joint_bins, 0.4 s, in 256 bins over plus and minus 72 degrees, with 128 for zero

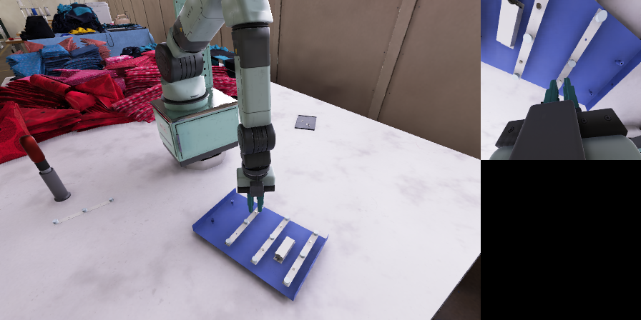R joints -6 49 -6 121 22 12 12, 396 -24 59, 0 0 -100, -52 -85 0, 14. Camera 772 -308 553, -69 44 -58, 56 83 -3

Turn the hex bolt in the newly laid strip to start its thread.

128 129 128 128 128 128 128 1
